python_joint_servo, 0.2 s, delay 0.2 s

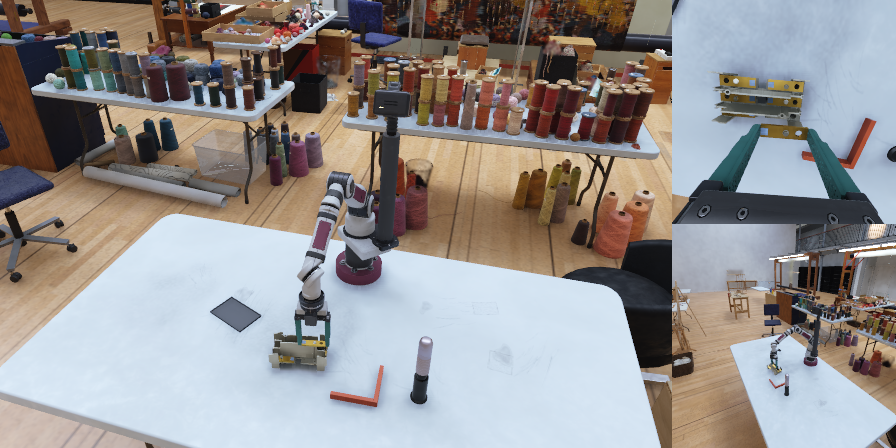R joints -43 44 80 -17 65 -32, 347 330 109, 0 1 -100, -84 55 1, 67. Camera 774 1251 1174, -40 -73 -55, -88 48 0
arm.servo_j([-0.755, 0.765, 1.404, -0.296, 1.134, -0.550])
arm.gripper.move(0.067)

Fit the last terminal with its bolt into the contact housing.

arm.servo_j([-0.753, 0.776, 1.403, -0.292, 1.122, -0.548])
arm.gripper.move(0.057)
